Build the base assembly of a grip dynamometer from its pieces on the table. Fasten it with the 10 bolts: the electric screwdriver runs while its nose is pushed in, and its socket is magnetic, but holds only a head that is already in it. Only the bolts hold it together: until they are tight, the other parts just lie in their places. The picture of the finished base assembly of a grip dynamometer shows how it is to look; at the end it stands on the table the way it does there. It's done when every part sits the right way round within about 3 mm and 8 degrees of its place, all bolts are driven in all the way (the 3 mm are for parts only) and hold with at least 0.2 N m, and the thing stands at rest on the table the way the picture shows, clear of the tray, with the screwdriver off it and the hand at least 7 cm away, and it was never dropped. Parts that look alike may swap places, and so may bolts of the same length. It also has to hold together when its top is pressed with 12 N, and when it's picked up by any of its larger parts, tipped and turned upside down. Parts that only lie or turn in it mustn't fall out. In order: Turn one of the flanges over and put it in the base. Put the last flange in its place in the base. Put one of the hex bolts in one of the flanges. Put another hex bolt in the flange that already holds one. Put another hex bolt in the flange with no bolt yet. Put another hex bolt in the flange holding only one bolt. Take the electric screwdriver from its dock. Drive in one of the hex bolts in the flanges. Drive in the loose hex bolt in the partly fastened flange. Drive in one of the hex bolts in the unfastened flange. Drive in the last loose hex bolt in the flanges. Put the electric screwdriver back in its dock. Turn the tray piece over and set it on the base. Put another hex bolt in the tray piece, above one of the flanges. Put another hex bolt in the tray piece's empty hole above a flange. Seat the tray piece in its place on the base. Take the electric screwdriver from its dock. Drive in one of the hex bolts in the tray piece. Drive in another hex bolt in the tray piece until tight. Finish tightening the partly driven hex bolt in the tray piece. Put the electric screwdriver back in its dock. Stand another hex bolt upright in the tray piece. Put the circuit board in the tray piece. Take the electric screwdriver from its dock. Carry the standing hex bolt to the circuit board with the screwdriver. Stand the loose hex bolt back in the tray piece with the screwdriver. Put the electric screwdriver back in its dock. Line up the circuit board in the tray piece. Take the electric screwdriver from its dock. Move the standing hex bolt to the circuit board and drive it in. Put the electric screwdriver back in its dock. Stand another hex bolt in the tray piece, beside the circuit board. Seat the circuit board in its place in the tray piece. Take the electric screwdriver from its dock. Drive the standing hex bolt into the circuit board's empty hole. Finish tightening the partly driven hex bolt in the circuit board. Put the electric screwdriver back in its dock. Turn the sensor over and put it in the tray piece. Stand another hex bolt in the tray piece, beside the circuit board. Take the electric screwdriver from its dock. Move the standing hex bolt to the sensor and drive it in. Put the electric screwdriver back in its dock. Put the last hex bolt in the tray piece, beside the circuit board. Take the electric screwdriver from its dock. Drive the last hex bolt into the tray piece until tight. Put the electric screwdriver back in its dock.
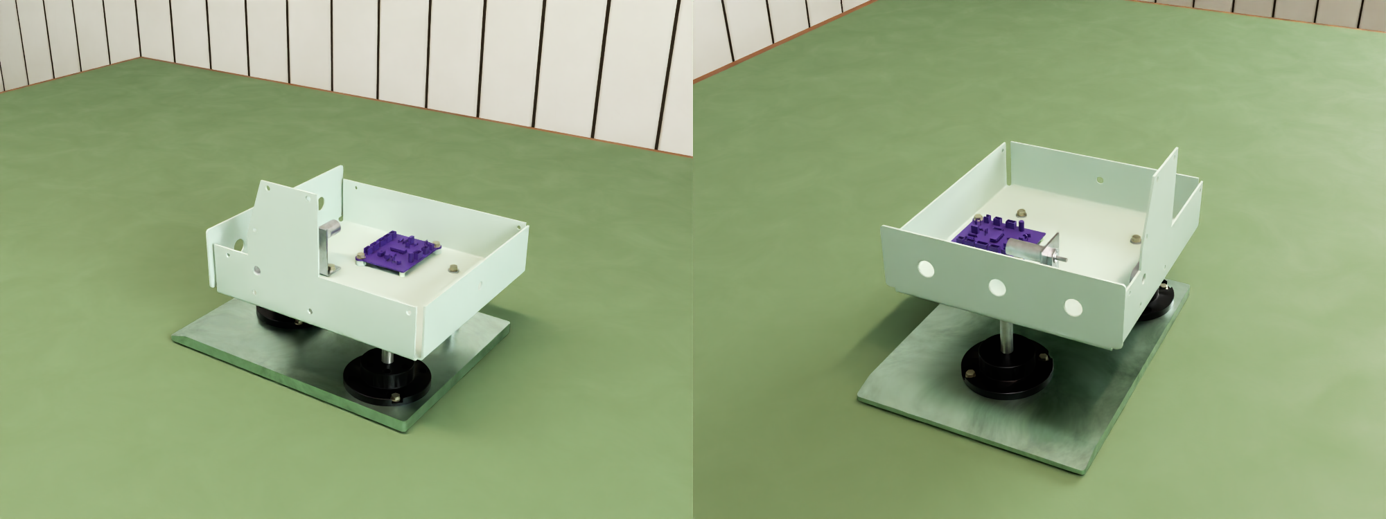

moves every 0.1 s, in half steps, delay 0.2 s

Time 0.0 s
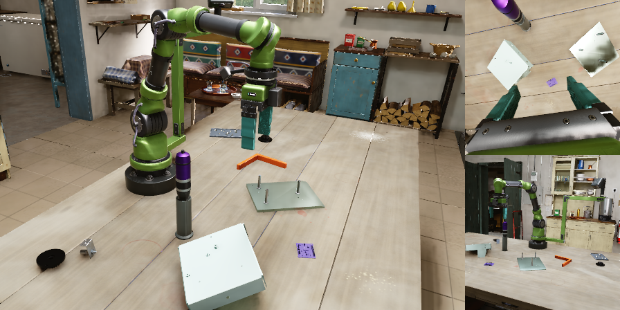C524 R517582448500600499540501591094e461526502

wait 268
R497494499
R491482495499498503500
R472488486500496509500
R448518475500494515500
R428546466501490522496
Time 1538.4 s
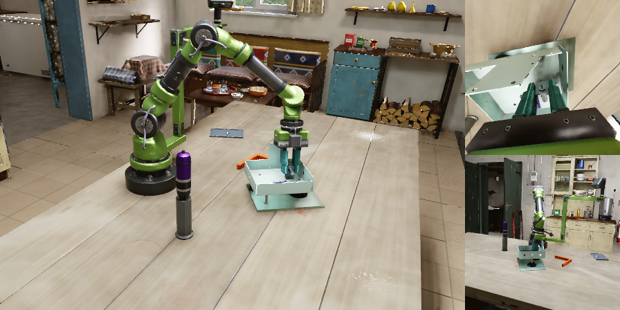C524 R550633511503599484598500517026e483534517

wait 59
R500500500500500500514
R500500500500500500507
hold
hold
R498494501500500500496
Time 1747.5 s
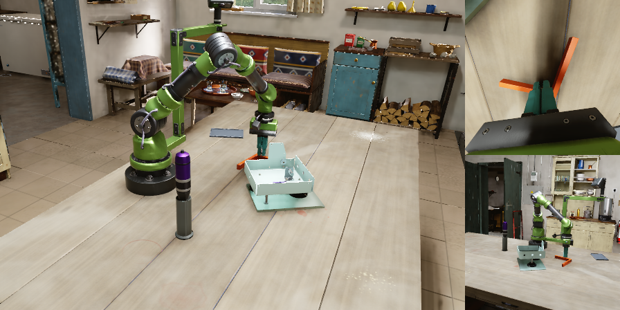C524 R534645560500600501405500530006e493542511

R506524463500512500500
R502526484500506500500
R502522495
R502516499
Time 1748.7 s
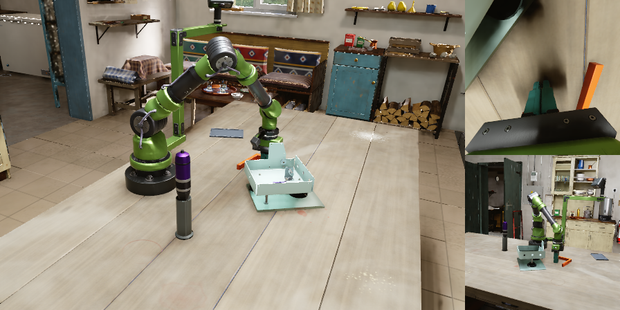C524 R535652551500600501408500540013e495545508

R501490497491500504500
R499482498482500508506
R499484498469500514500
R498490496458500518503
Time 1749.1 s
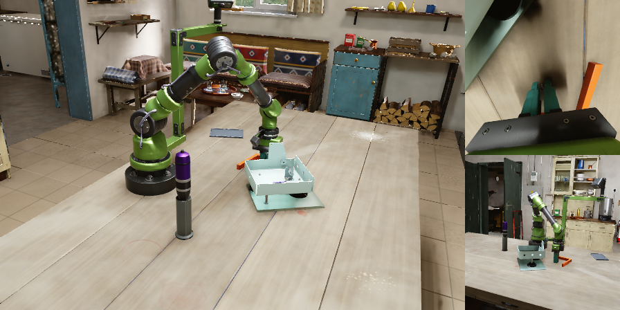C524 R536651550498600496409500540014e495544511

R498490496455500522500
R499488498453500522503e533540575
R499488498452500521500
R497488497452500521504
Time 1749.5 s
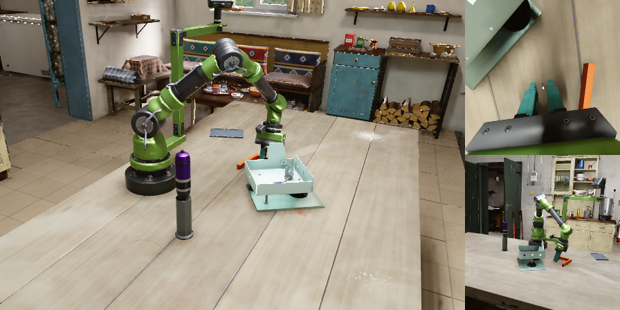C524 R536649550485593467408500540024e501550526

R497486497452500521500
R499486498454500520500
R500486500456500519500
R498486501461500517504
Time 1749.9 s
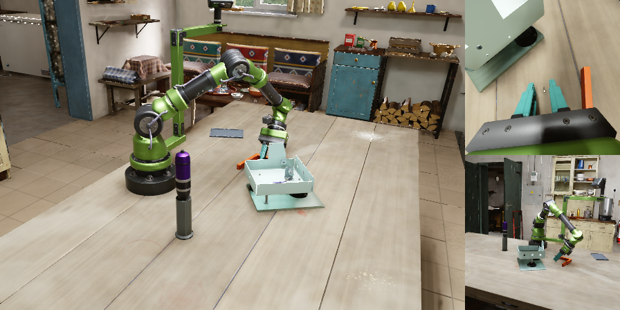C524 R536646549473573437408500540028e505561544

R499490503472500512500
R500494500483500507500
hold
hold
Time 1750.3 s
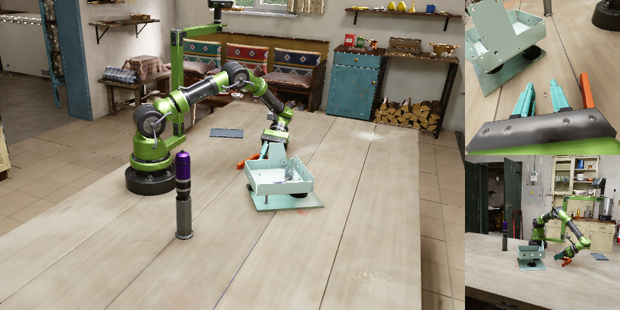C524 R536643549466552422408500540032e505570555

R500500500498500501500
hold
hold
hold
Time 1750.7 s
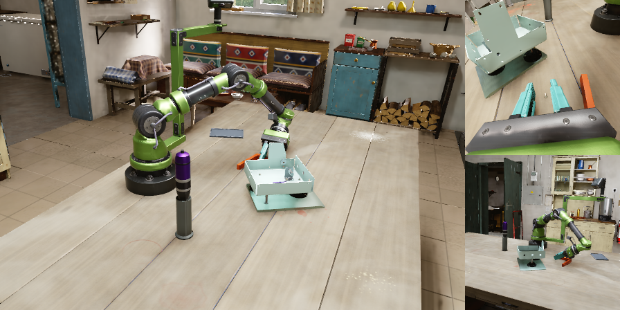C524 R536643549465550421408500540032e505570556

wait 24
R500502500500500500480
R500504500500498500500
R500510500
R497514499501496502500
R497518499500494500500
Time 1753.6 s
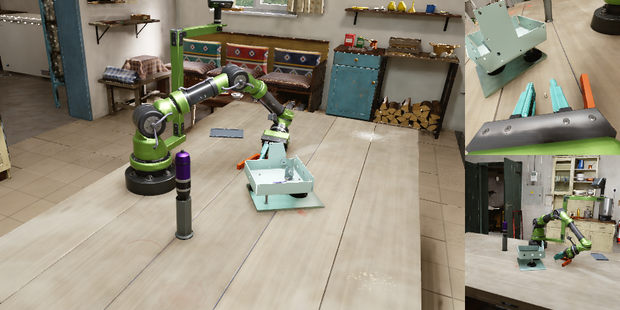C524 R536644549466550420408500539017e505571556

R498516501500494500500
R500516500500494500500
R500514500
R500512500500496500500
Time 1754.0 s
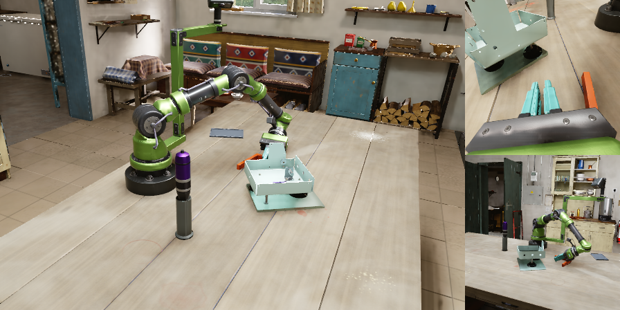C524 R535647549469550419407499536012e505572556

R500508500
R497506499
hold
hold
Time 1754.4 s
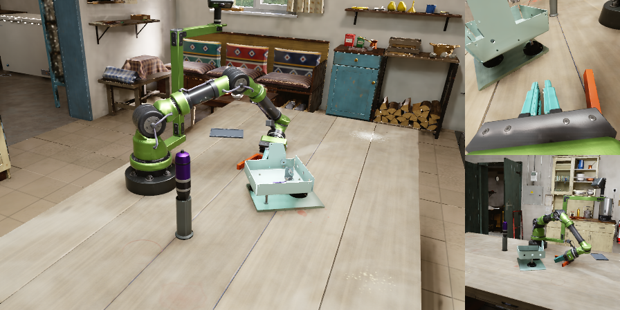C524 R535649549471550418406500534013e506573556

R499502498501500502487
hold
hold
R498502501500500500500
hold
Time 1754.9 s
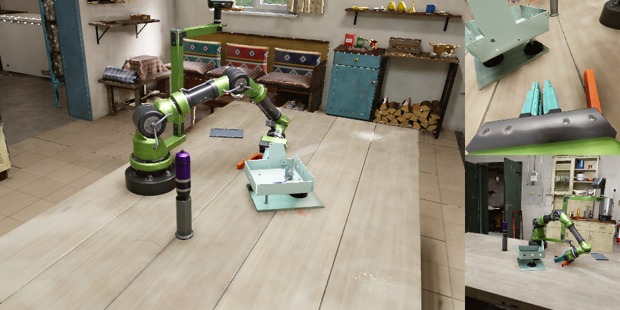C524 R535649549471550419406499533007e506573556

hold
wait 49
R497494499
R497476499
R492456491504502494500
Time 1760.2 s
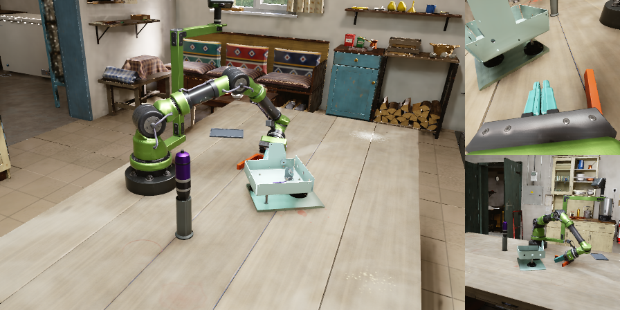C524 R535649549471550418406499533006e505572556

R478444475508508483500e485422450
R469440459511512476500
R463438449511516471500
R458438444512520468500
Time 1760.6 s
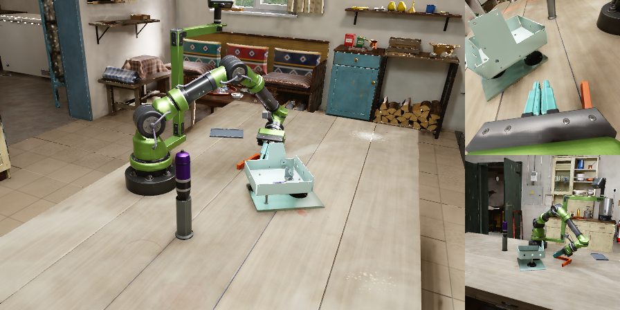C524 R530637543474559424408510539006e502558547

R456438443516524467500
R457444440519526463500
R464454437522530460500
R470470437525536461500
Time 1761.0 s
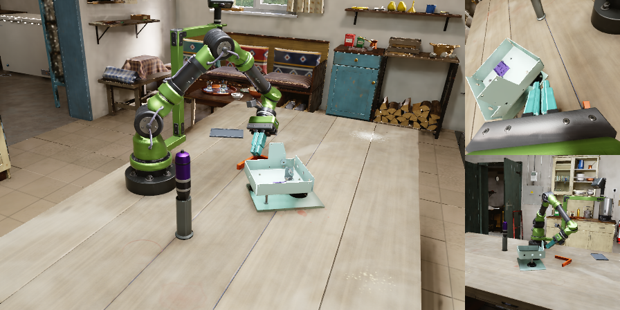C524 R522626532478572434419524554006e487537531

R478486440525538463500
R485496441526540465500
R492500442526540465500
R502502440530542468500
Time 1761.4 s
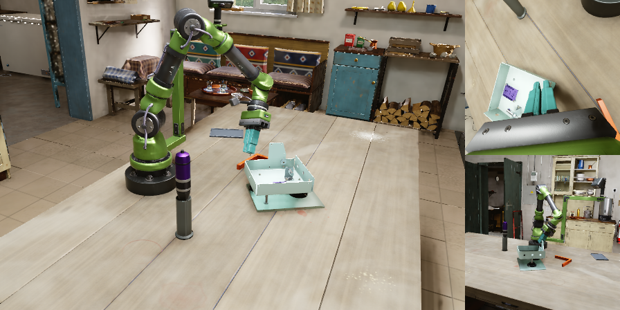C524 R517622517486590458450531581006e468526521

R514504437531542471500
R528506433530544474500
R540508432531544476500
R546512434531542480500
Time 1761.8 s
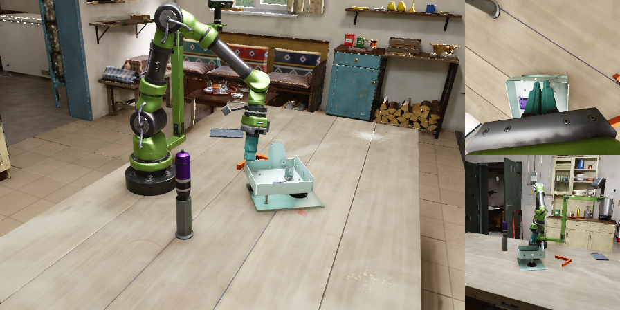C524 R520623505495598479479520596006e459523517

R544518442528536484500
R533524460519526489500
R514530481
R502526495
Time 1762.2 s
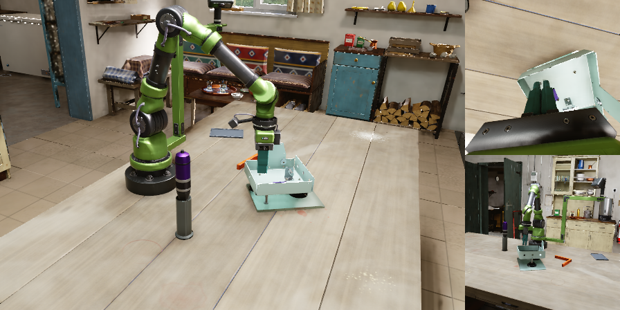C524 R529627493504600499508500600006e464525509

hold
R498502501500500500500
hold
hold
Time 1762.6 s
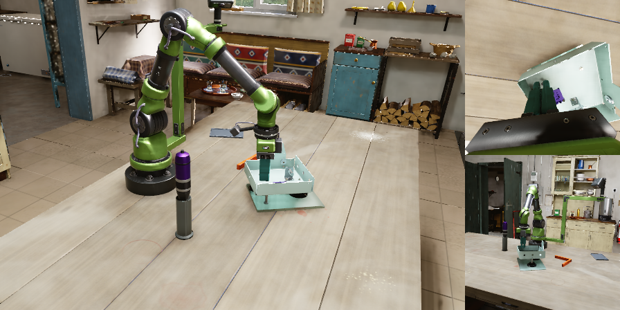C524 R529630493504600499508500600006e466526508

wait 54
R502504499
R502516499
R502524499
R500524500
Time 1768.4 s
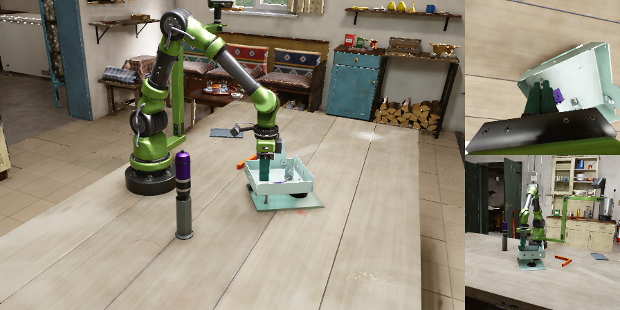C524 R529631493504600499508500600006e467527508

R500518500
R500512500
R500508500
R499506498
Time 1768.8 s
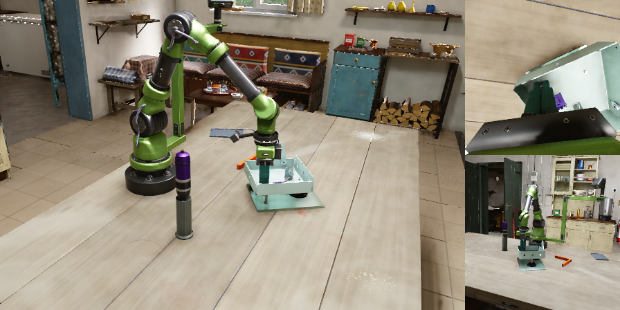C524 R529635493504600499508500600006e469528507

R499504498
R499506498
hold
hold
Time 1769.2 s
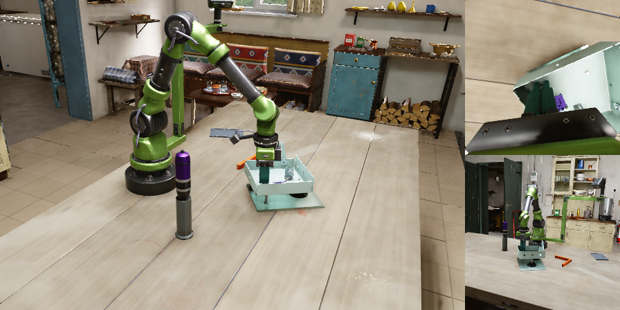C524 R529636492505600499508501600006e469528506

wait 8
R498504501
R500504500
hold
R501504502
R503502501
hold
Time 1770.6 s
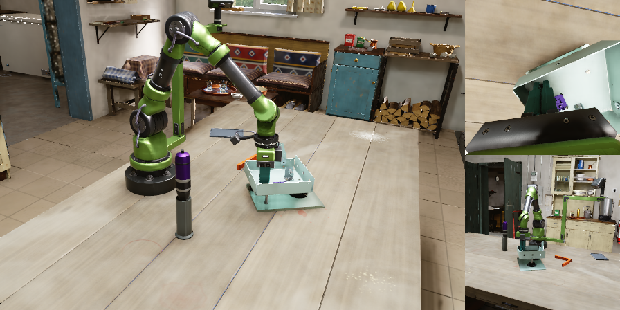C524 R529636492504600499508500600006e470528506

R504500500
R504500500501500497500
R504500500500500496500
R504502500499500494500
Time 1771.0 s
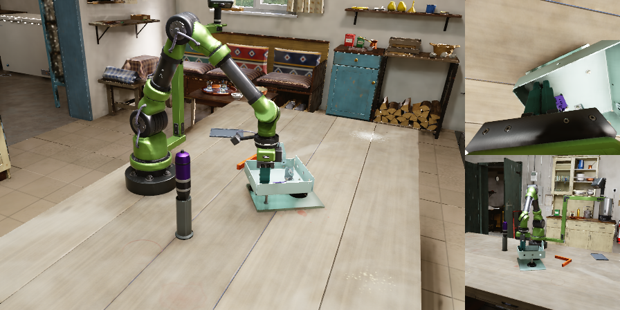C524 R529636492503600499508500600006e470528506

R503502501499500494500
R503502501499500494500
R501502502499498494500
hold
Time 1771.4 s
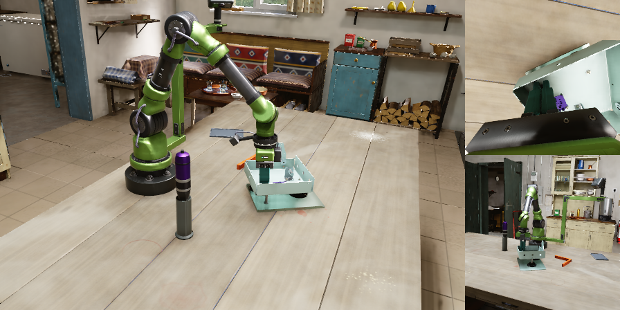C524 R529637492507600499509500600006e469528506

hold
hold
hold
hold
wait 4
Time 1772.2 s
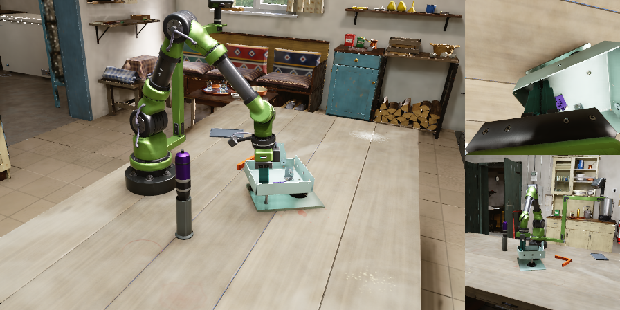C524 R529637492509600499508500600006e468527506

R501502502500500496500
R500502500499500494500
R500502500500500491500
R500500500500500489514
R500498500499500492504
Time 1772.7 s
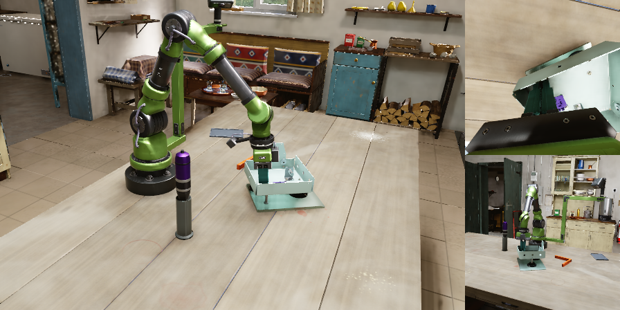C524 R529637492514599499508500600006e467527507

hold
R500490500
R500478500500500500504
R500472500
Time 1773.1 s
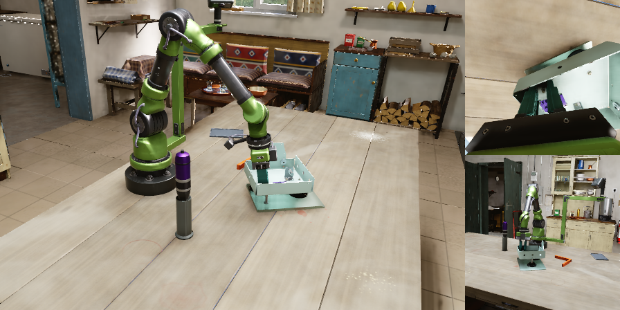C524 R529636492517599498508501600020e465526507

R500474500
R500484500
hold
hold
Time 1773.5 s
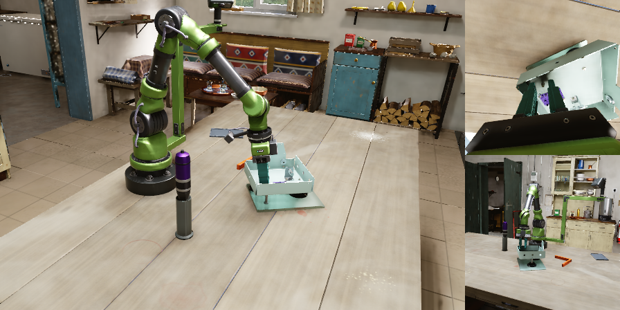C524 R529631492517599498508501600024e462525509

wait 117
R497488499
R492468497501500502504
R486446488
R479428481501500502509
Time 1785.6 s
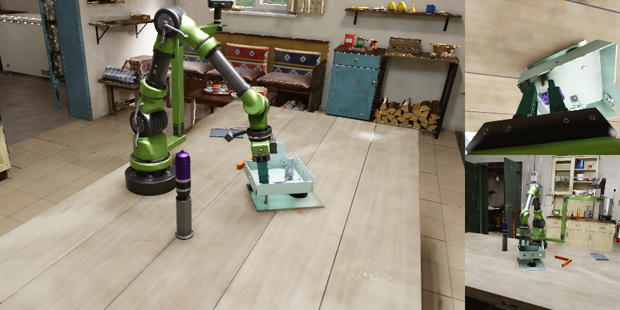C524 R528628492516599498508501600024e460524510

R473416473499500503500
R469410468500500504505
R466408467
R466406467502498504506
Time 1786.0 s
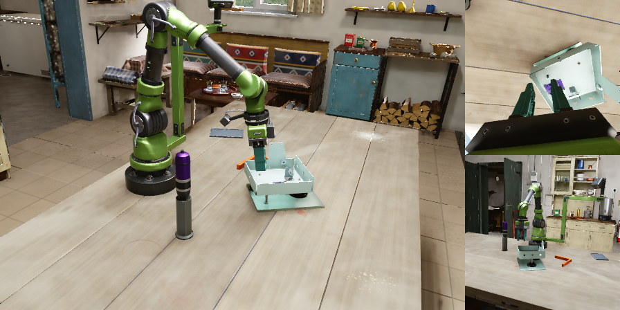C524 R523611487515599498508501600038e450521516

R462410462500498504500
R458416457500500504508
R444434450501500506500
R428454444501498508507
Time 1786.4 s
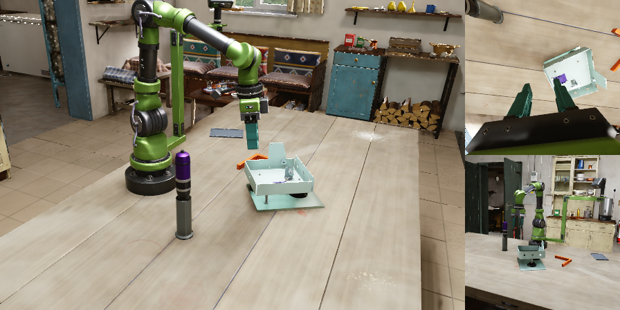C524 R516594480512599498507501600051e444521521

R417476440501498508500
R413492440500498509503
R410504443500500509500
R408510448501500508500
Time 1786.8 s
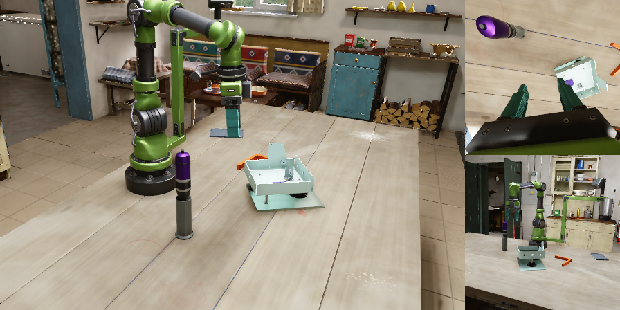C524 R498586466507600499506501600062e441521523

R413514455501498506500
R422518460499498507500
R441520469
R464526483500500504500
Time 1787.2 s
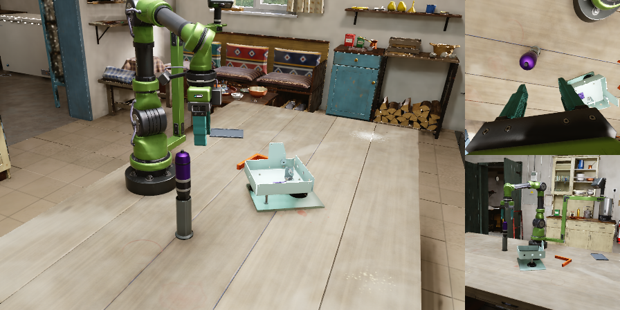C524 R480588456502600499505501600062e439521523

R483520492
R495510498
hold
hold
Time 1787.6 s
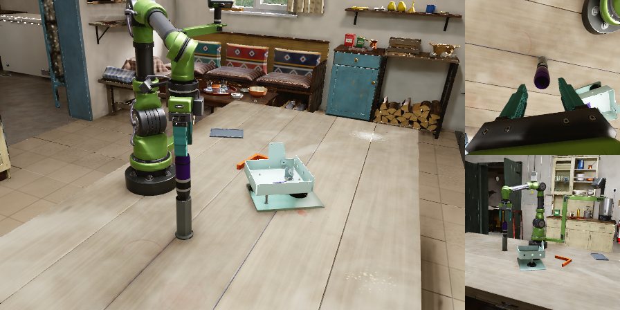C524 R475592454500600499505501600062e440521522

hold
hold
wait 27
R500508500500500500503
R500522500
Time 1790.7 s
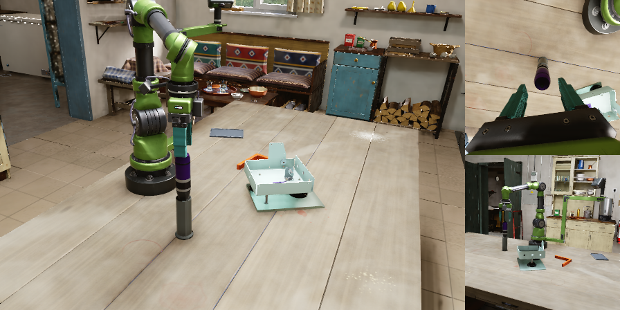C524 R475592454500600499505501600062e440521522

R500538500500500500493
R500552500
R500560500500500500488
R499560498
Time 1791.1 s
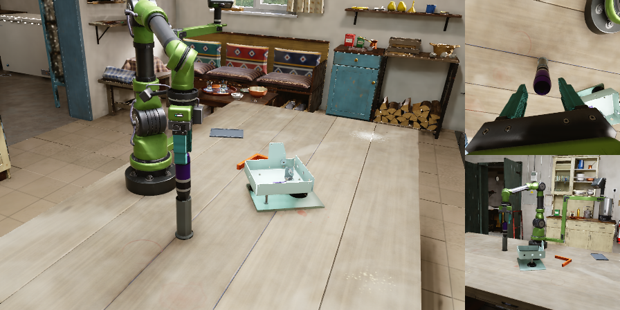C524 R475599454500600499505501600065e441521521

R499552498500500500489
R500540500
R498524501
R500510500
